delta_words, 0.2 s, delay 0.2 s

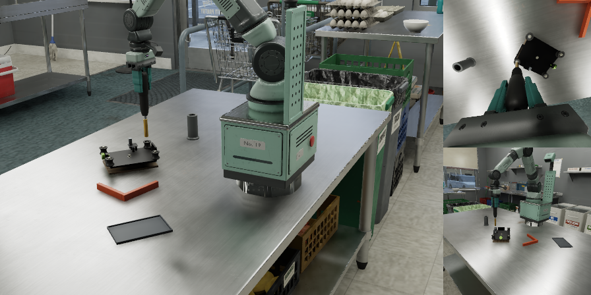R -270 468 1847, 0 100 0, -53 0 -85, 34. Camera 713, -1 35 94, 100 2 0

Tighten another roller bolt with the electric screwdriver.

R right 1 up 10 tipaway 0 close 10
